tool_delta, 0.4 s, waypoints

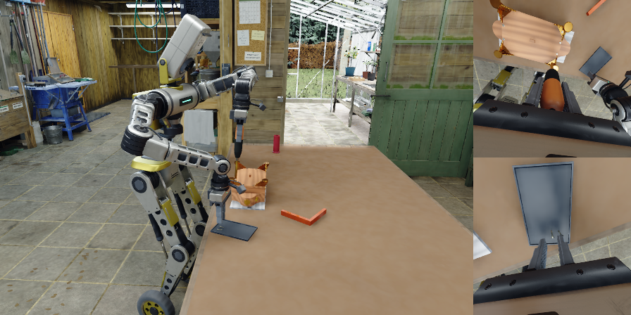R -57 603 1070, 0 100 0, -26 0 -97, 22. L 11 361 1300, -7 100 -4, -7 -5 -100, 34. Base. Camera 646, 0 32 95, 100 0 0

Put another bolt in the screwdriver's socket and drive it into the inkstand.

R500500500 L498500502500500500490 B500500500
